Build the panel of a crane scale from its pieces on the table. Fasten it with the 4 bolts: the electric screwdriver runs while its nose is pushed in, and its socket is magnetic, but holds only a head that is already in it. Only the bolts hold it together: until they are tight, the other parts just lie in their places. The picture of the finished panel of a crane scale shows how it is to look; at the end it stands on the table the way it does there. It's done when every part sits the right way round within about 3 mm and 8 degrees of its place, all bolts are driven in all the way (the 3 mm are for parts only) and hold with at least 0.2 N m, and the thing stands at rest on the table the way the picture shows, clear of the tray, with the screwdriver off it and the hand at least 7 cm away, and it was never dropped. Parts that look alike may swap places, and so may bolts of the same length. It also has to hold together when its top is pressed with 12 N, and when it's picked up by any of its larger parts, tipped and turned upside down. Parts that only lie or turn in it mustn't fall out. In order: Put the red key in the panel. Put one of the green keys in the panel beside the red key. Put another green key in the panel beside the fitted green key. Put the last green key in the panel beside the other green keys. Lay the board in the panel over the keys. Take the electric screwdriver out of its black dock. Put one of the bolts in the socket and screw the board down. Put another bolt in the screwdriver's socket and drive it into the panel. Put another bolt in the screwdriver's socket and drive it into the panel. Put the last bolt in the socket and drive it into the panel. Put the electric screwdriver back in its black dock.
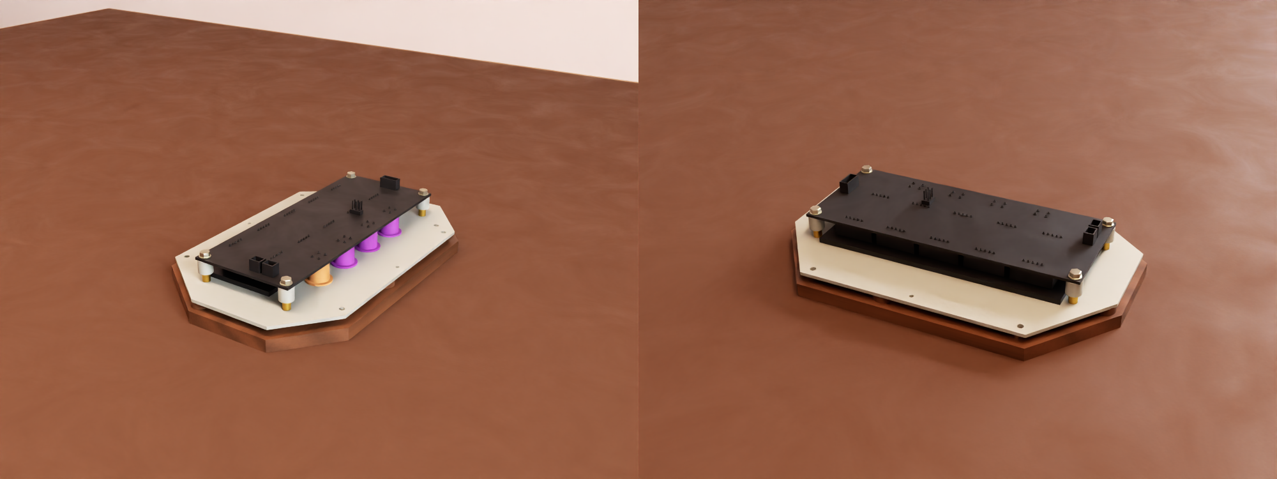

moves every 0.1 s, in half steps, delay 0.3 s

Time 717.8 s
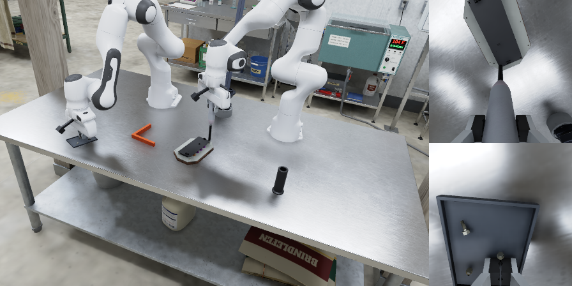C533 R365711568499600499424500565002e419572619 L511663570500600499444500583032e598548620

L501508502
L501508502
hold
hold
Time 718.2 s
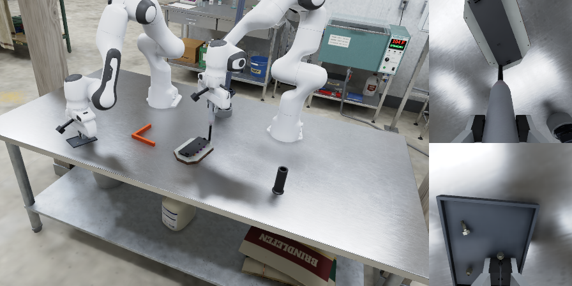C533 R365711568499600499424500565002e419572619 L511663570500600500444500583032e598548620

hold
hold
hold
hold
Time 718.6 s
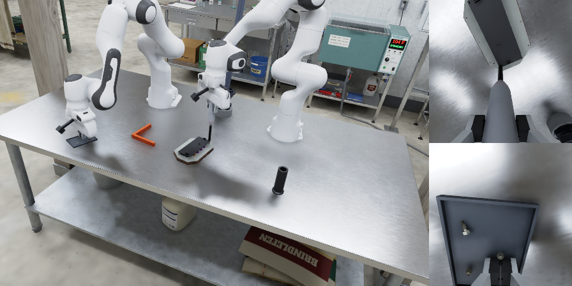C533 R365711568499600499424500565002e419572619 L511663570500600499444500583032e598548620

hold
hold
hold
hold
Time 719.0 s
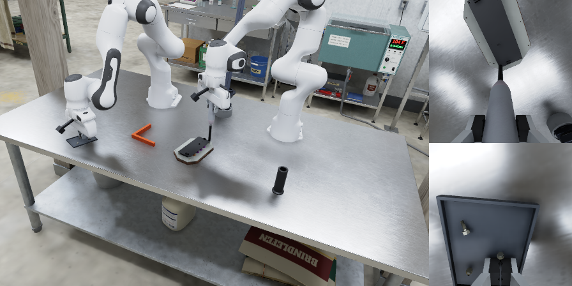C533 R365711568499600499424500565002e419572619 L511663570500600499444500583032e598548620

hold
hold
hold
hold
